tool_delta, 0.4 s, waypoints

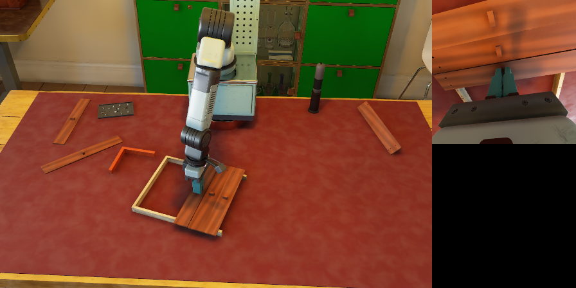R -65 1088 1069, 0 100 0, -34 0 -94, 7. Camera 1129, 0 64 77, 100 1 0

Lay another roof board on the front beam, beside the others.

R502500503500500500493
